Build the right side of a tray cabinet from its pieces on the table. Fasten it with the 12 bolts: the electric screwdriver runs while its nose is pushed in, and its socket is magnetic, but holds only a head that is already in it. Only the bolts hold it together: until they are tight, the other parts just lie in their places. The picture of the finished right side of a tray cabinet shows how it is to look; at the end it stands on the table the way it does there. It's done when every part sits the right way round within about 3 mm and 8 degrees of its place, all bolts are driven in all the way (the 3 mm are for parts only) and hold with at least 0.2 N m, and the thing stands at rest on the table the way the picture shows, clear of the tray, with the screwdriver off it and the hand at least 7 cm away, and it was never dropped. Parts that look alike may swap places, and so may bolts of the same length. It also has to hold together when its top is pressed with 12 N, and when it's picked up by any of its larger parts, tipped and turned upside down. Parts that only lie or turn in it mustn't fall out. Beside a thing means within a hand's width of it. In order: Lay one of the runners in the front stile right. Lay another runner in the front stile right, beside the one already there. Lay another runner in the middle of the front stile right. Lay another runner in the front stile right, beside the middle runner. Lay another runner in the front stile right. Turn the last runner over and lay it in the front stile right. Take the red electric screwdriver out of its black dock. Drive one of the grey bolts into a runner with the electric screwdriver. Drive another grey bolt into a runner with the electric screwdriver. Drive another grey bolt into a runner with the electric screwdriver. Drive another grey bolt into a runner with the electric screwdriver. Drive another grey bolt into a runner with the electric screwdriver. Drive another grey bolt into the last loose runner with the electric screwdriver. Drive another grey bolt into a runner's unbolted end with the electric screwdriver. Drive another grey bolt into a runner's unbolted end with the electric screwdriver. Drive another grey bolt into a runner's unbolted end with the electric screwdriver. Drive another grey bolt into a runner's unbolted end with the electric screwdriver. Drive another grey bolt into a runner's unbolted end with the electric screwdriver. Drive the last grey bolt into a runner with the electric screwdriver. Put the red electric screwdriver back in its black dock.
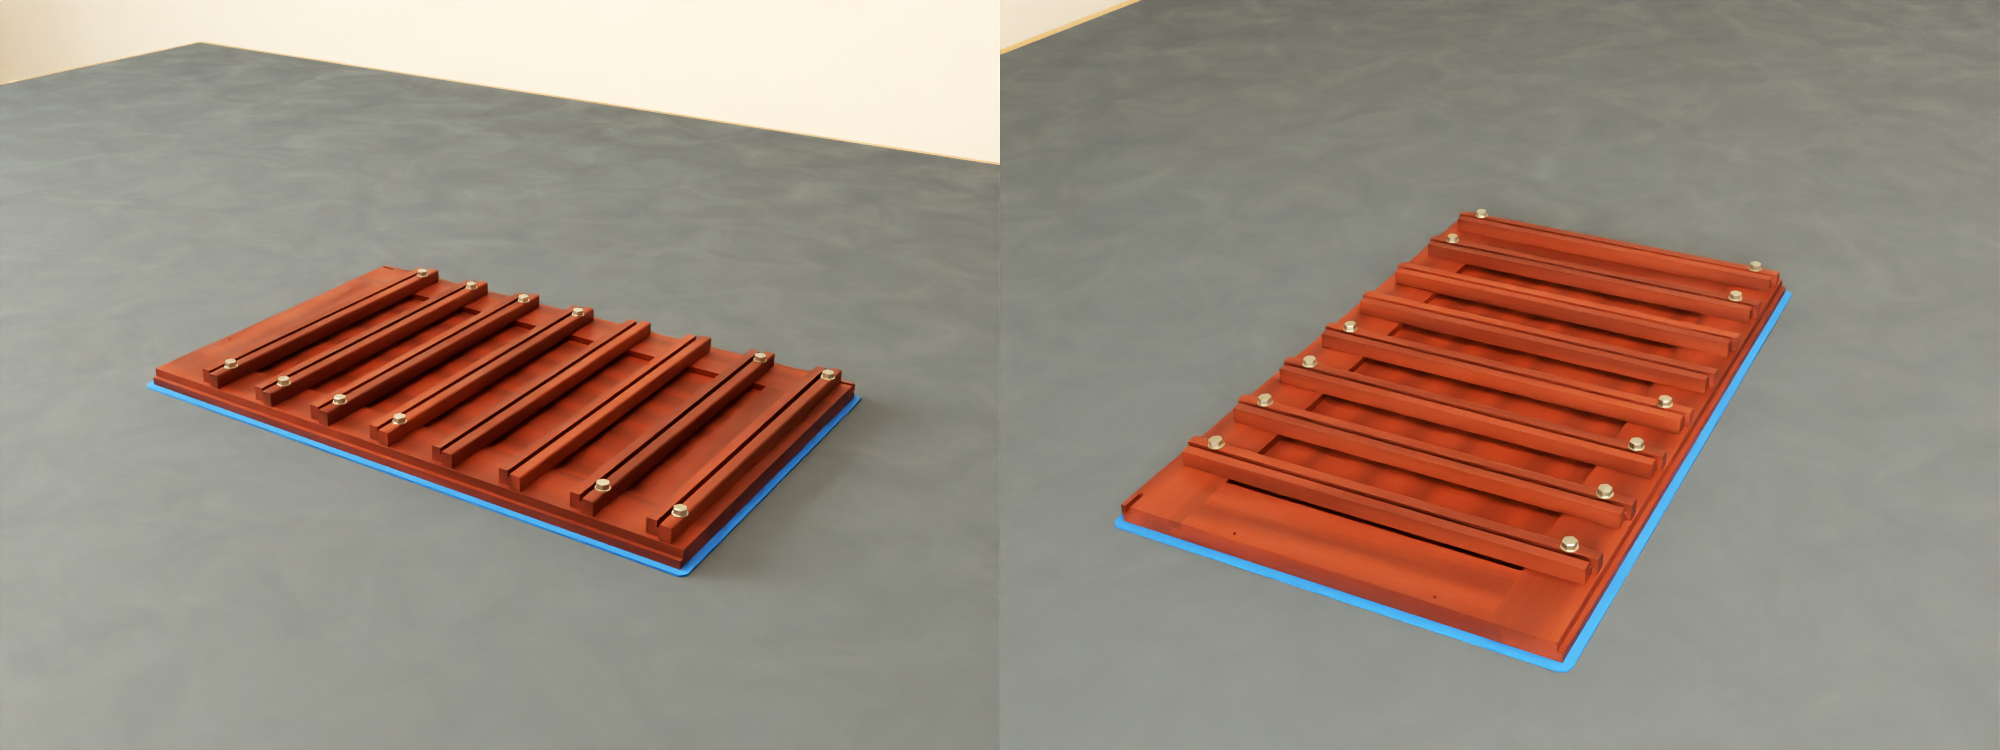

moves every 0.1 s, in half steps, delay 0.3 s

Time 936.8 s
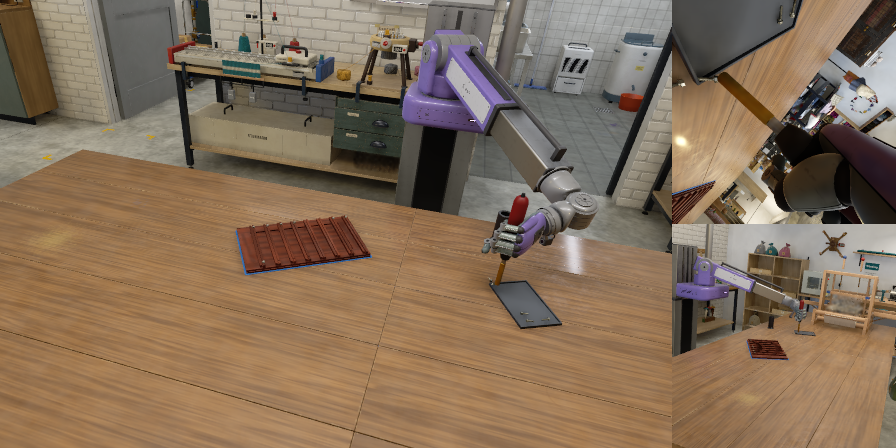C531 R586631467406511532471519406000t536564603i519531574m505529574r491526568l480528566e634609500

R499492504r501500498
R499490504
R496490504i500499496
R489492505
R486496505
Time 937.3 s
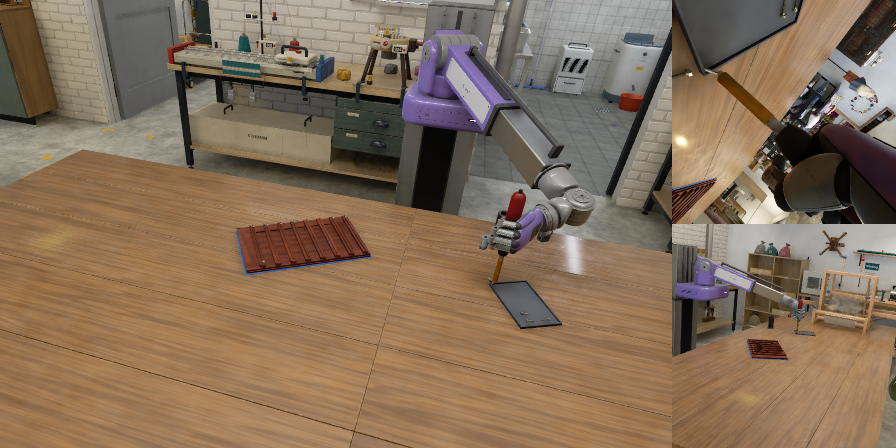C531 R586630468406511532471519406000t536564603i519532574m505529574r492526568l480528566e634608501

Rr499500498
R497496503i501499497
hold
hold
hold
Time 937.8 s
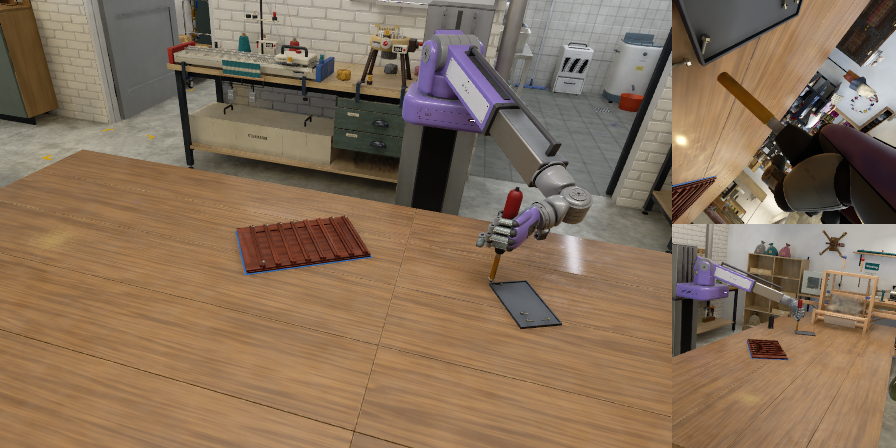C531 R584629469406510532471519406000t536564603i519531573m505529574r492526568l480528566e632607502

hold
hold
hold
Rr500500499
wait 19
Rr499500498
hold
hold
hold
hold
Rr500500498
hold
hold
hold
hold
hold
hold
hold
hold
Rr500500498
hold
hold
hold
hold
Ri502499497
hold
Rr501500499
hold
Ri501499497l502501487
hold
Rr499500498
Ri500500497
hold
hold
hold
hold
hold
Ri501499497
hold
hold
hold
hold
R500498503
R506498503
R513500502
R525502500
R535504499501502499500
R535504499
R530504499499502499500
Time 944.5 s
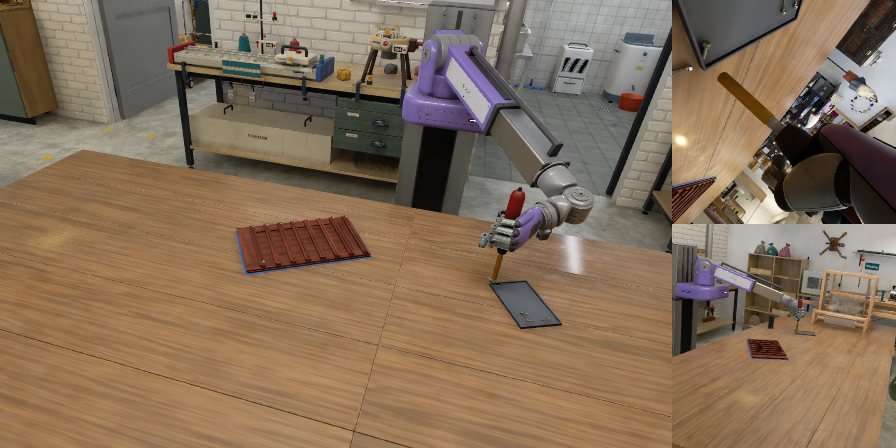C531 R587630469406510532471519406000t536564603i519532574m505529574r492526568l480528566e634608502

R514502500499502499500i500498497
hold
hold
hold
Ri501499497
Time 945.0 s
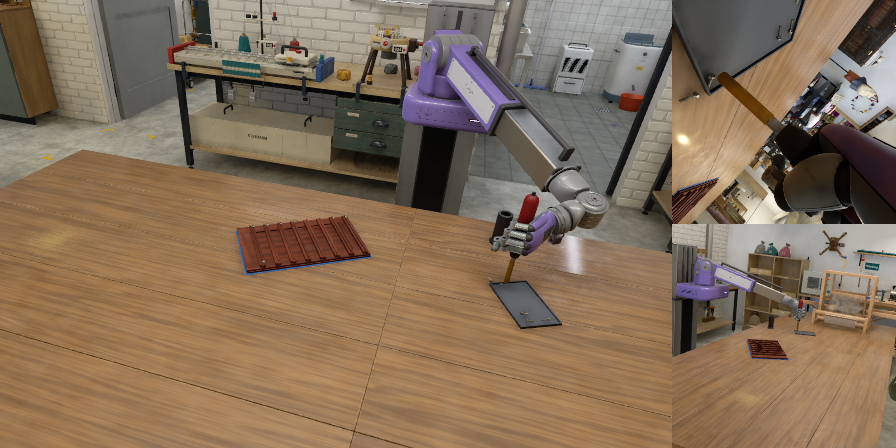C531 R593631468406510533469519407000t536564603i519531574m505529574r492526568l480528566e640609500

hold
hold
Rr500499498
hold
Ri501500497
hold
hold
hold
Rr500500499
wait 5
Rr499501498
hold
hold
hold
hold
Rr500500498
hold
hold
hold
hold
Rr500499498
Ri501499497
hold
hold
R494498506
R489500508
R489504508
R493510504
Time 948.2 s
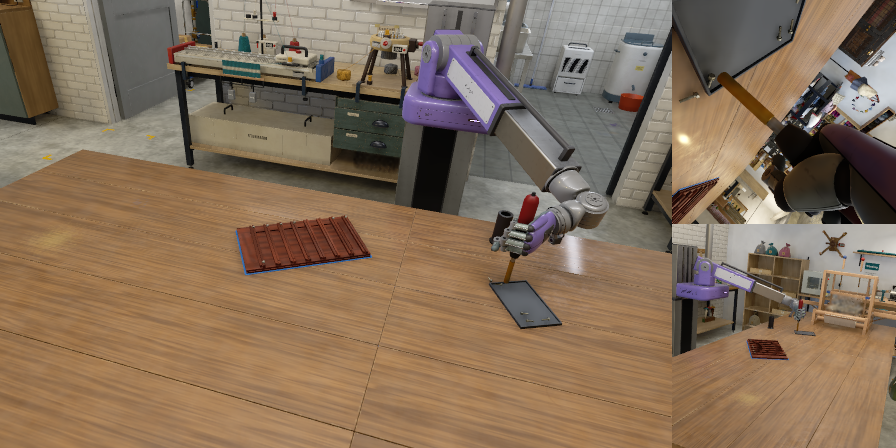C531 R593631468406510533469519407000t536564603i519532574m505529574r492526568l480528566e640609500

R497510503
hold
R497500503
R494498503499498499500
R492498500499492499500
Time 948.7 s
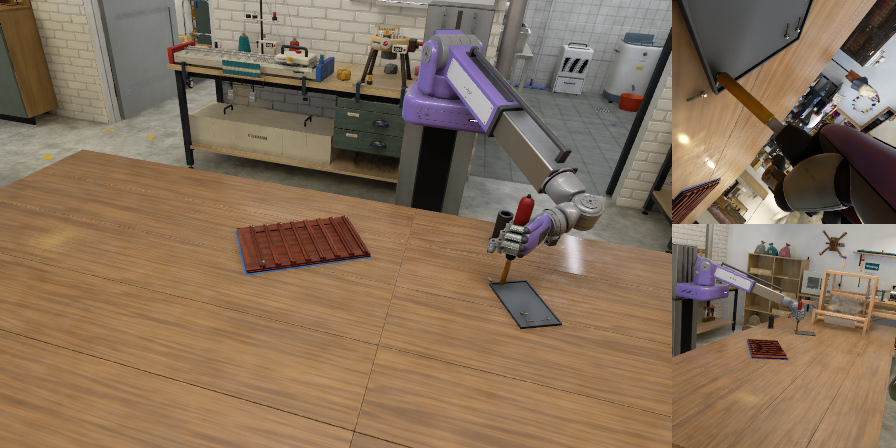C531 R591633469406510533469519407000t536564603i519532574m505529574r492526568l480528566e638611501

R489498500500488500500r500500499
R487498498500486500500
R489498500500486500500
R492498500500490500500
R494498500
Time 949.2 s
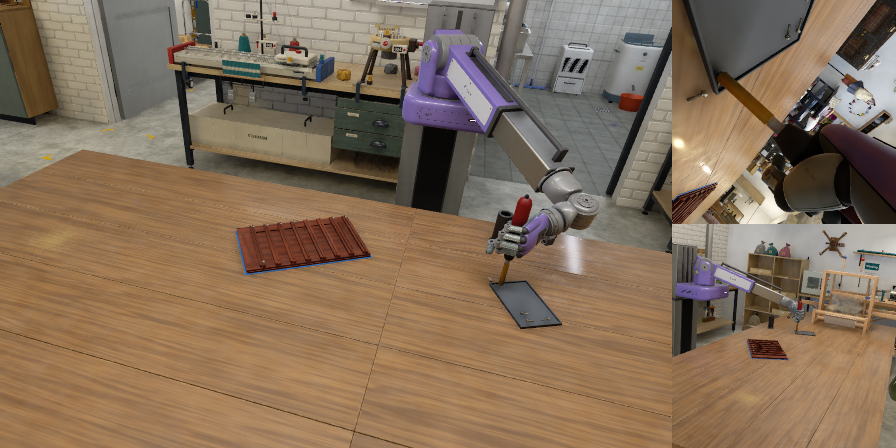C531 R590634469405511529473519406000t536564603i519532574m505529574r492526568l480528566e637611503

R496494501500498500500
R499488501
R503484500i500499497
R506484497
R504490499
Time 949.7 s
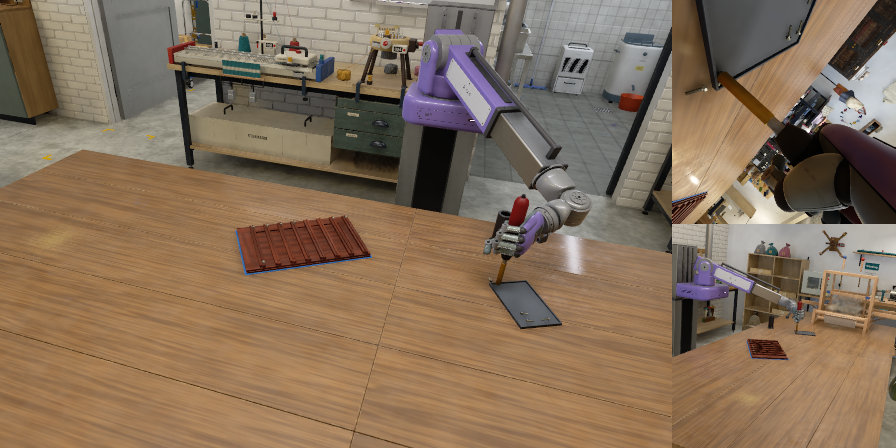C531 R588633468403511522480519404000t536564603i519532574m505529574r492526568l480528566e634610506

hold
Ri501499497
hold
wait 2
Rr500501498
hold
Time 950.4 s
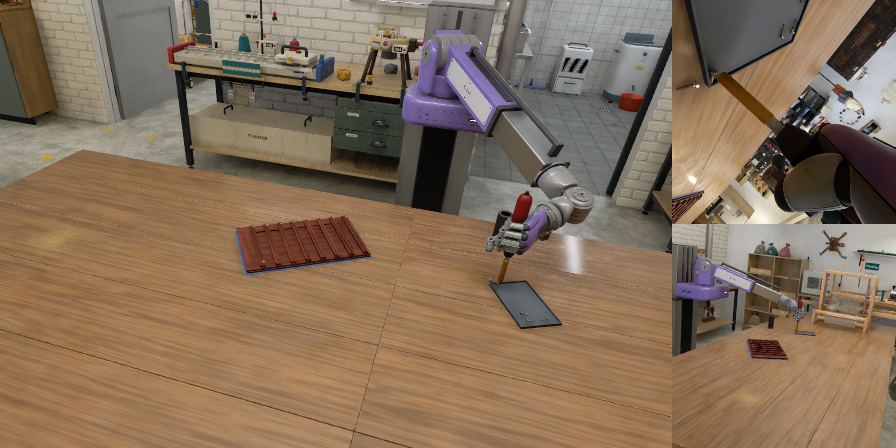C531 R589631467403510522480519404000t536564603i519531573m505529574r492526568l480528566e635609506

hold
Rr500500498
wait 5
Rr500499498
hold
hold
hold
R503498506500508497500
R510498510500518497500
R514502514499522499500i501499497l501501487
R512506513500520500500
R505508511500514500500
R497506506499508499500r500500499
R491504503l502502487
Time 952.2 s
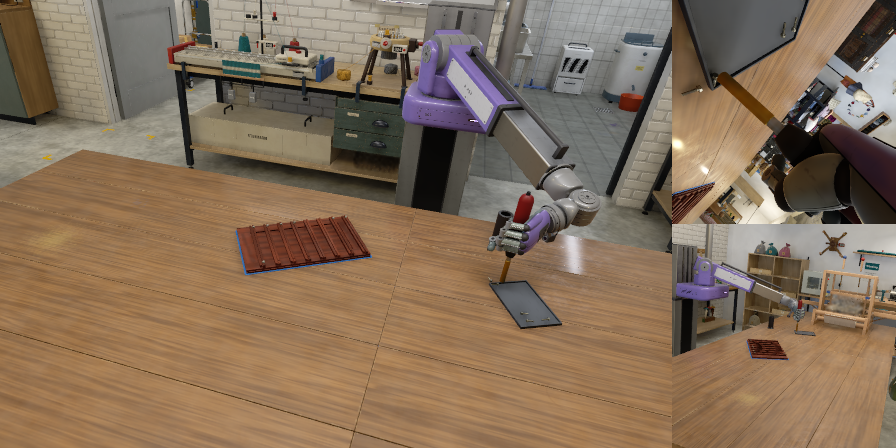C531 R591632469405510531472519406000t536564603i519531574m505529574r492526568l480528566e638610502

R489500503
R490494501
R491490503
R490486501r499500498
R487484501t498502499
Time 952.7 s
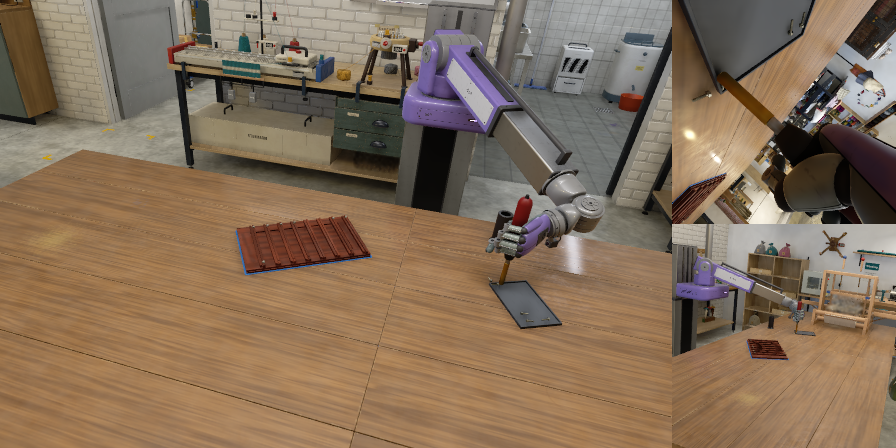C531 R590634471408511537465519408000t536564603i519531574m505529574r492526569l480528566e638611500

R484486501500500500500
R484490504t497503499
R486494505
R489496505t497503498l501501486
R491496503
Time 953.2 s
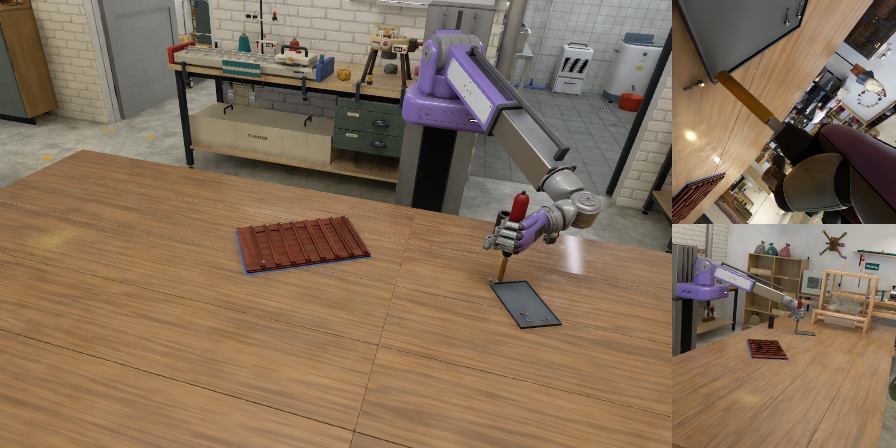C531 R588631470408511537466519408000t536564603i519531574m505529574r491526568l480528566e636609500

R494494500t499502499
R497492500t499501500
R497490500r500500498
R494490500l502501486
R487492498
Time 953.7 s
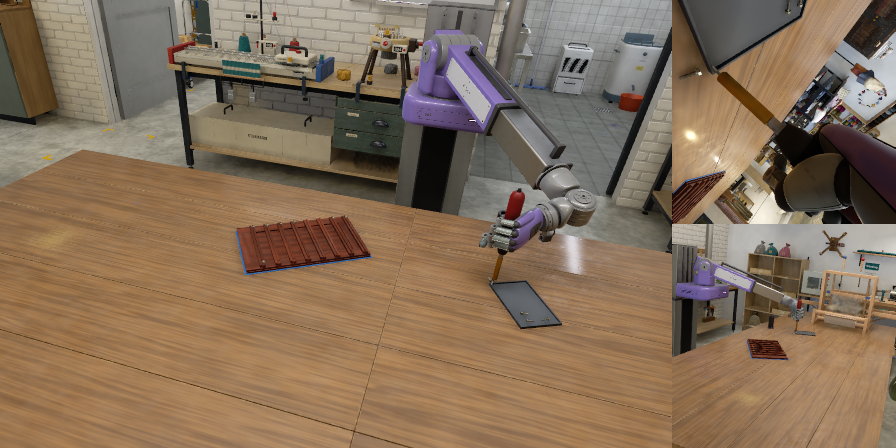C531 R586631471408511537465519408000t535565602i519531574m505529574r491526568l480528566e634608500

R487494498
R492496500r501500498
hold
hold
Rl502501485
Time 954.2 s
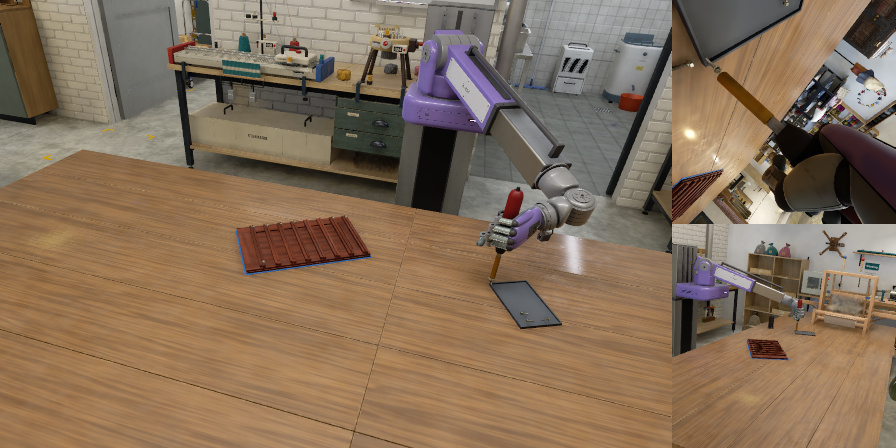C531 R584629470408510537465519408000t536564603i519531574m505529574r491526568l480528566e633608500

hold
hold
Rr499500499
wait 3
R499496501
R499498499499492499500
R500498494499484499500
R502498493499474499500r500499498
R500496492499470499500
R499496493499468499500
R499498493500468497500
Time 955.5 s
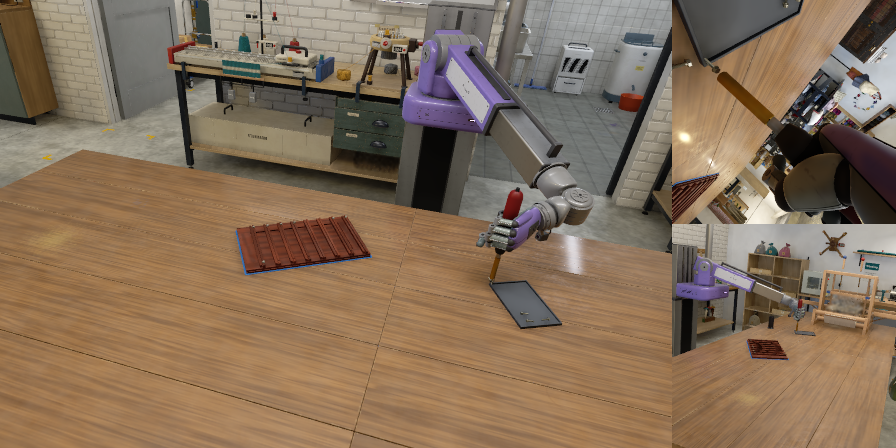C531 R584630469405510531472519406000t536564603i519531574m505529574r492526568l480528566e632608503

R502498493500472497500
R500496494499476499500
R499496496l501501485
Ri502499497r500500499
hold
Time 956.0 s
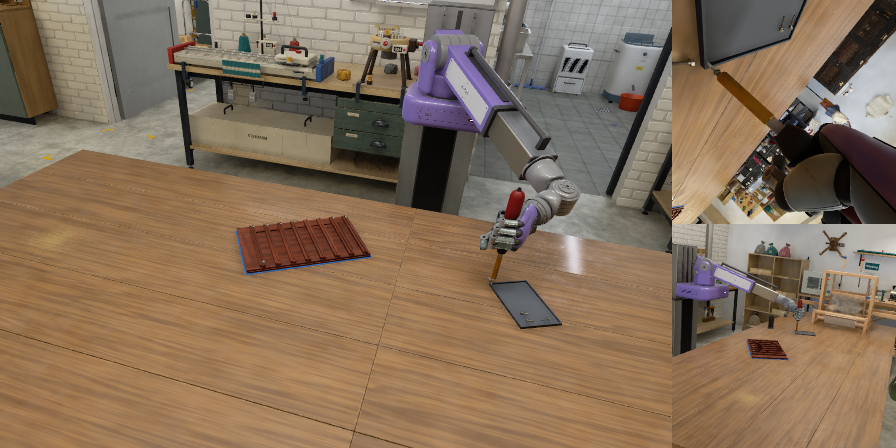C531 R585630466401510508494520402000t536564603i519531574m505529574r492526568l480528566e629607511

R500496503
R500496503501498499500l502501485
hold
Ri501499496
hold
Rr500501498
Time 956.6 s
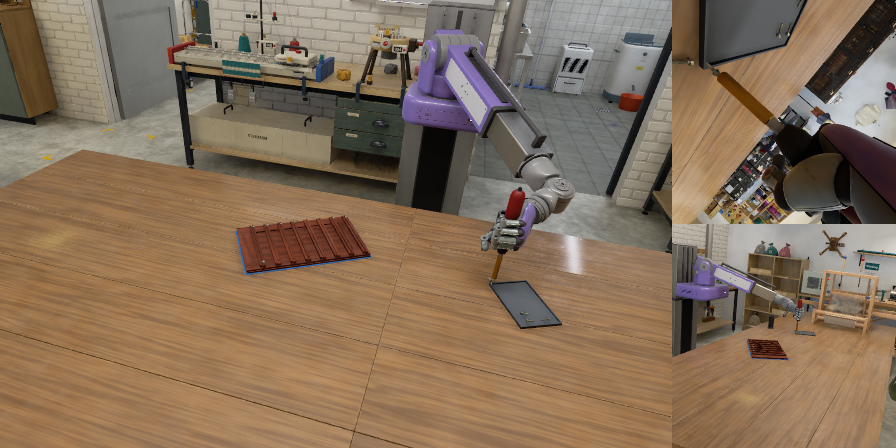C531 R585629465401510501501520402000t536564603i520531574m505529574r492526568l480528566e627607514

hold
Ri500499496
hold
R499498501
R499500501
Rr499500499
R499500501
R497500503
R497502503
Rr500499499
